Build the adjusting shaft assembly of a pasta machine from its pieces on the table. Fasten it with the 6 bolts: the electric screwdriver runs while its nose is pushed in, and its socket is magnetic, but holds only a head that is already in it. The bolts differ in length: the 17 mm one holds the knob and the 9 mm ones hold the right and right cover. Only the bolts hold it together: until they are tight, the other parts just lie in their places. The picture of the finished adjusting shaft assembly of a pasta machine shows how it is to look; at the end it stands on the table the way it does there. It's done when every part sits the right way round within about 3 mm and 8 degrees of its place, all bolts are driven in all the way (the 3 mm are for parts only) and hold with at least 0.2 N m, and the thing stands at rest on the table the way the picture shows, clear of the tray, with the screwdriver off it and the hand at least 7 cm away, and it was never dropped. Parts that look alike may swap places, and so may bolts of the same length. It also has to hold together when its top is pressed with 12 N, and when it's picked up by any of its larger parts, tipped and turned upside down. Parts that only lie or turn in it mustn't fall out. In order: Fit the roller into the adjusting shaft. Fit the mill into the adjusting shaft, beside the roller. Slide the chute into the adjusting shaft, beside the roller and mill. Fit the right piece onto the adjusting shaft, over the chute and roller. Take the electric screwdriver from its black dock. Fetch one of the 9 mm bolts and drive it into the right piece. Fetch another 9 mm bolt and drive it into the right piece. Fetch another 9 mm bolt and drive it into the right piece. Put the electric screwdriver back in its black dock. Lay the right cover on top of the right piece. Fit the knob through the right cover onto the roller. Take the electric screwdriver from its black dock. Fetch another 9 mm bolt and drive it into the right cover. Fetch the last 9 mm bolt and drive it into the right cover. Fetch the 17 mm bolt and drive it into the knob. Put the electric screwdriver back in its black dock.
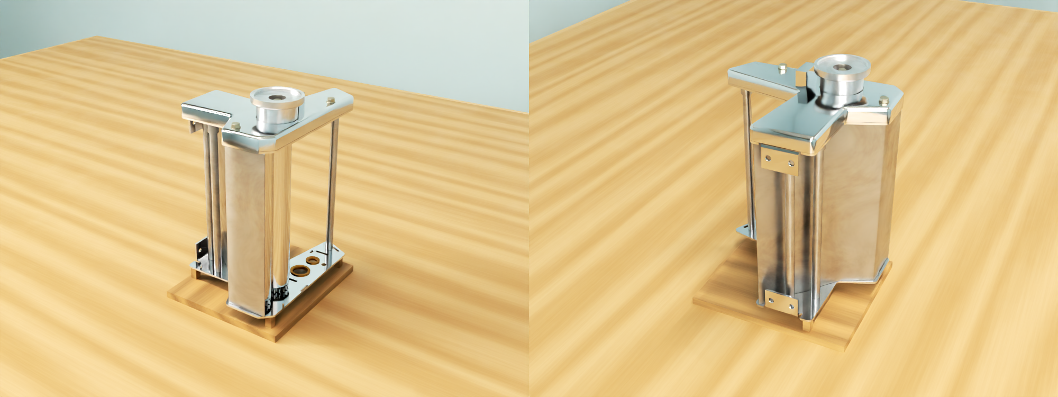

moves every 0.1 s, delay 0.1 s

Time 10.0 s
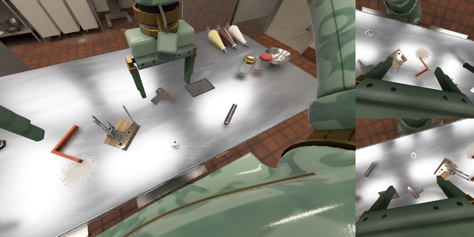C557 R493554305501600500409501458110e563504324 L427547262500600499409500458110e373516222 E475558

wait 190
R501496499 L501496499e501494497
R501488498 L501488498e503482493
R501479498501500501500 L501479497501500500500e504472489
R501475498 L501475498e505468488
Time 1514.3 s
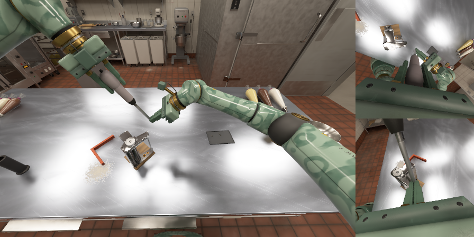C544 R472589337422563498493494600001e575561298 L453549334543590508578459547034e385531281 E500544

R501501499
hold
hold
hold
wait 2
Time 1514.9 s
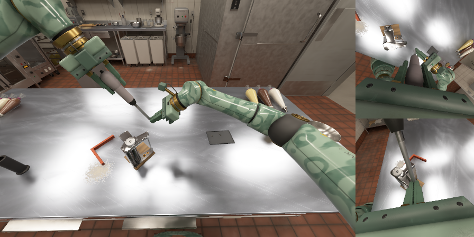C544 R472590337422562498492494600001e576562298 L453549334543590508578459547034e385531281 E500544

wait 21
R500500499
R500502499500500500514
R501502500500500500509
hold
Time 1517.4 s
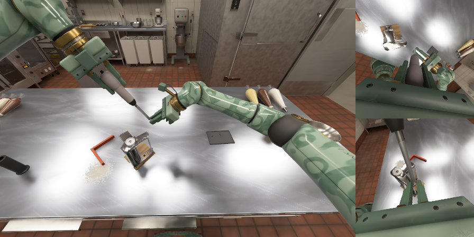C544 R472590337422562498492494600012e576562298 L453550334543590508578459547034e385531281 E500544

hold
R503500499
R512504500
R521508501499501500500
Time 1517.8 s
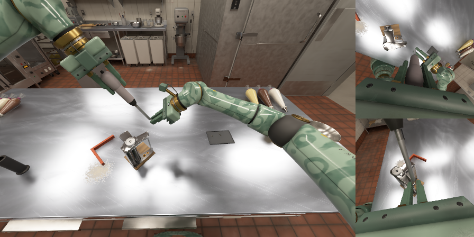C544 R472591337422562498492494600010e576562298 L453550334543590508578459547034e385531281 E500544

R526508503495504499500
R526506504491508497500
R520505503488510495500 L500496498500500501500
R514507503487511495500 L499494497499500502500
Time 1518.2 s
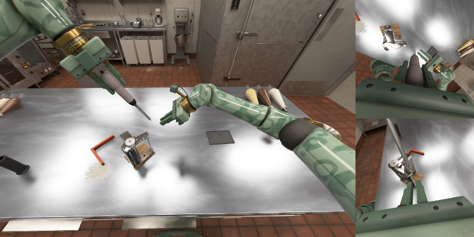C544 R482594338423563499499501600010e583563296 L453550334543590508578459547034e385531281 E500544

R511508504486512495500 L500493497499500503500
R512508504486513495500 L501494496499500504500
R512507503487513495500e504501501 L504497496499500506500
R512507502487513495500 L507501495499500508500e509488506
